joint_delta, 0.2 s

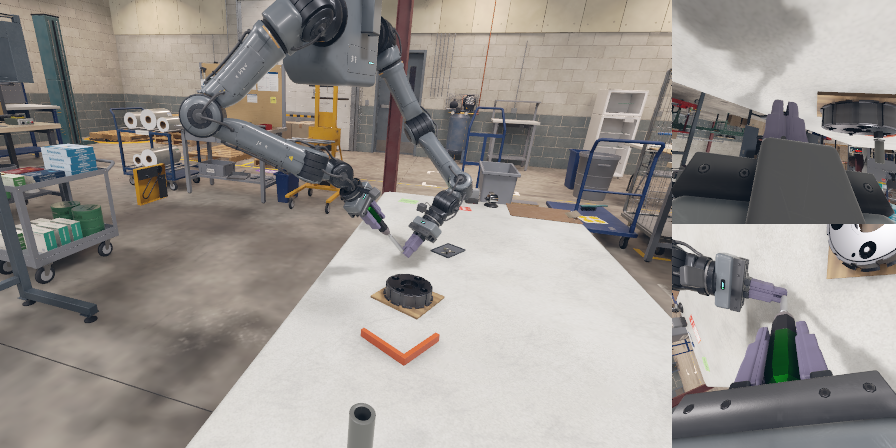R joints -44 28 -21 123 -17 -30 -119, 197 -83 187, 41 54 -74, -6 -79 -61, 28. L joints 26 16 -63 56 -67 -6 158, 272 17 62, -42 -55 -73, 80 -60 0, 4. Torso joints 638. Base. Camera 525 -1080 549, -40 85 -34, 90 43 4

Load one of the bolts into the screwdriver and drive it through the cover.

R502487505506489483554472 L499498500500499502500496 B500500500
